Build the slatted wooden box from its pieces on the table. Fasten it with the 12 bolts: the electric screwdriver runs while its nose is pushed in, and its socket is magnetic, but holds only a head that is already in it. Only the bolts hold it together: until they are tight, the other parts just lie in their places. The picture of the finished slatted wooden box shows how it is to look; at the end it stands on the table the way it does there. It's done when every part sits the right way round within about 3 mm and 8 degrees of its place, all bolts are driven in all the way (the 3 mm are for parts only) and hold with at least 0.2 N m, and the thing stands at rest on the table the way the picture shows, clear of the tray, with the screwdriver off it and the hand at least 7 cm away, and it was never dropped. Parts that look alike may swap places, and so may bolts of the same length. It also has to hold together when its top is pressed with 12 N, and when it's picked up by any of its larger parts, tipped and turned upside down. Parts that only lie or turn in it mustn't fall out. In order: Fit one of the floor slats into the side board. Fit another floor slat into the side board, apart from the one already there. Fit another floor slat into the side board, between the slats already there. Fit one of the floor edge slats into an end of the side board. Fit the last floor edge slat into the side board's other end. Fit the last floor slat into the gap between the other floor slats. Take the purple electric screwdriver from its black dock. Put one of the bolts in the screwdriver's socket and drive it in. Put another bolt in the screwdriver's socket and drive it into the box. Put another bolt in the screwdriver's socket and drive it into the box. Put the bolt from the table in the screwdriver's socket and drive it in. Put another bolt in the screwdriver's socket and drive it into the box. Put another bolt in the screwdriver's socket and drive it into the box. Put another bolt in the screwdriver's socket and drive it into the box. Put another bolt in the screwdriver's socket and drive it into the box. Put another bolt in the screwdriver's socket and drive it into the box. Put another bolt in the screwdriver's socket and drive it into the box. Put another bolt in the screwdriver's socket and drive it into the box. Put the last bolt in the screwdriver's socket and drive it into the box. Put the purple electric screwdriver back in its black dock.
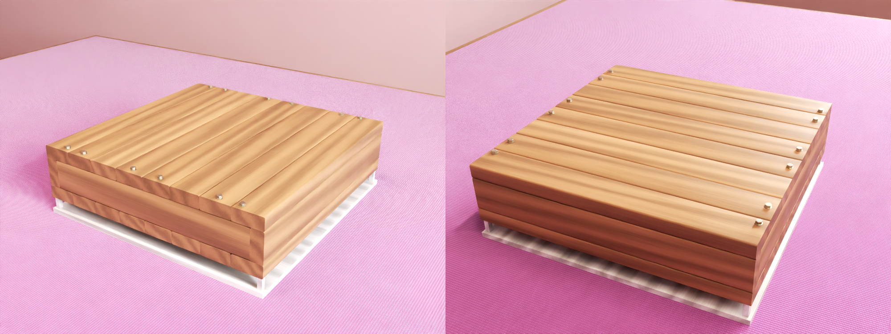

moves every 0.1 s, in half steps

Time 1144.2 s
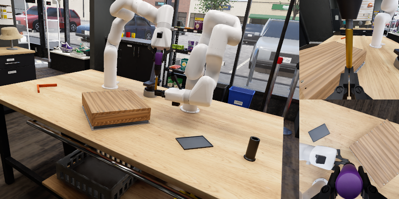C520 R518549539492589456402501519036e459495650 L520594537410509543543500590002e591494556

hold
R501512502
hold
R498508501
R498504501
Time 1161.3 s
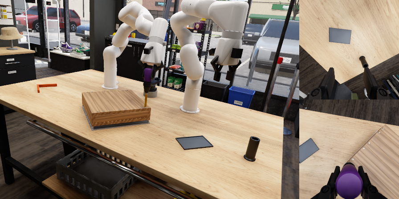C520 R506566514485590458406500534036e475505638 L583552472500600500591500541058e548496573

hold
hold
hold
R501514502
hold
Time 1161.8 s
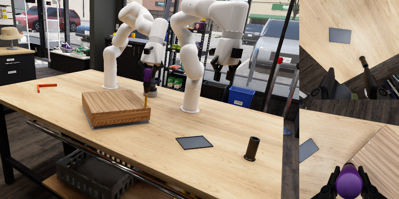C520 R506566514485590458406500534036e475505638 L583552472500600500591500541058e548496573

hold
hold
hold
hold
R499514503
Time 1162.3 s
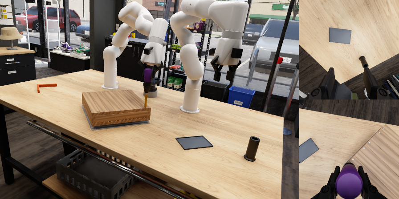C520 R506567514485590458406500534036e475505638 L583552472500600500591500541058e548496573

hold
hold
R501514502
hold
hold
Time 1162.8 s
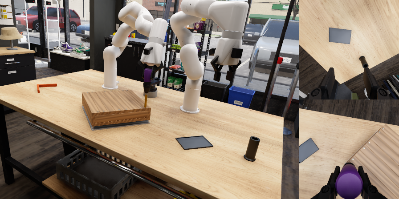C520 R506567514485589458406501534036e475505638 L583552472500600500591500541058e548496573

R502514503
hold
hold
R499514503
hold
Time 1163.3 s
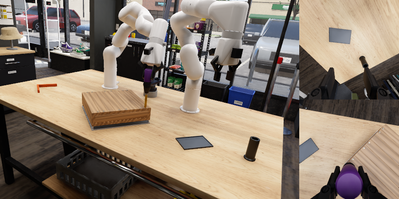C520 R506567515485589458406500534036e475505638 L583552472500600500591500541058e548496573

R501514502
R501514502
hold
hold
hold
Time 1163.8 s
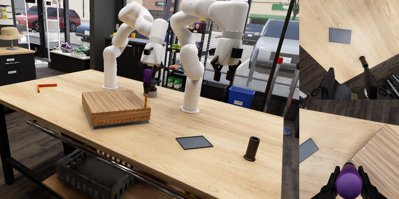C520 R506567514485589458406500534036e475505638 L583552472500600500591500541058e548496573

hold
hold
hold
hold
hold
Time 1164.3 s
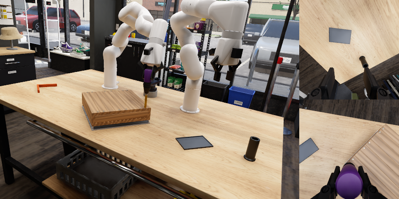C520 R506567514485589458406500534036e475505638 L583552472500600500591500541058e548496573

hold
hold
hold
hold
hold
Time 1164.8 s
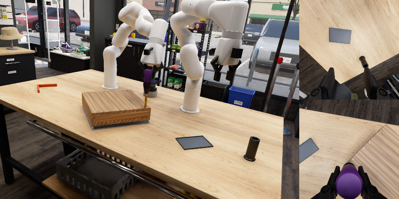C520 R506567514485589458406501534036e475505638 L583552472500600500591500541058e548496573

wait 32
L498500501
R502508503 L492500502502498503500
R502504503 L483502506506498506500
R499494503 L468506513510494513500
R497486499 L449508517516492518500
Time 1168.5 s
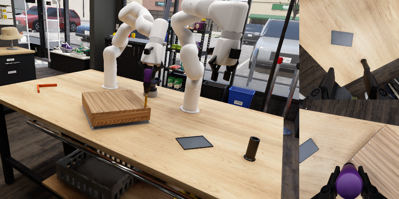C520 R506567515485589457406501534036e475505638 L579552474496600504590502543058e549496572

R491474496502502499500 L431512521521486527500e524492485
R482462494502504499500 L415514526527484533500
R474460492500506500500 L403514533531482535500
R470470493501506502500 L398514541536482536500e536490485
R467472488500506500500 L394514541539482537500
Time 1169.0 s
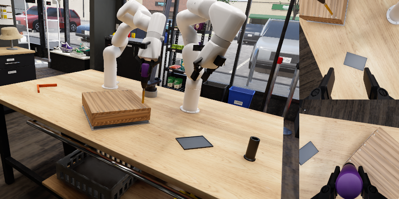C520 R501560513484590459407500537036e473504637 L557555481467591524581513558058e556493569

R459478483500508500500 L399514538538482535500
R463486485500506500500 L399516538539484537500
R475490490500504500500e502504496 L395514536541486536500
R483492492 L397512535542486535500
R489496493500502500500 L395510536541486533500
